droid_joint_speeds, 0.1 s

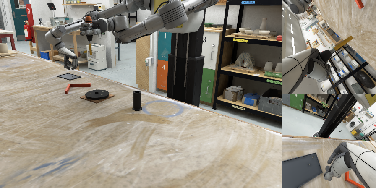R joints 33 64 -40 82 100 -94 -117, 523 -488 73, 10 -5 -99, -67 73 -10, 0, tips 18 39 122, 19 63 124, 7 47 80, -11 43 71. L joints 75 24 -93 104 -16 -83 18, 679 -83 350, 92 38 -5, -38 93 5, 0, tips 22 -64 115, 21 -41 73, 6 -40 72, -10 -37 66. Torso joints 782. Base. Camera 1307 857 457, -69 -63 -35, -67 74 1

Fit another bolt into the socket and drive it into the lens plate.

[0.13, -0.13, -0.14, -0.38, -0.06, -0.36, -0.63, 1.00, 0.000, 0.000, 0.000, 0.000, 0.000, 0.000, 0.000, 0.000, 0.000, 0.000, 0.000, 0.000, 0.00, 0.00, 0.00, 0.00, 0.00, 0.00, 0.00, 1.00, 0.000, 0.000, 0.000, 0.000, 0.000, 0.000, 0.000, 0.000, 0.000, 0.000, 0.000, 0.000, 0.000, 0.000, 0.000, 0.00]
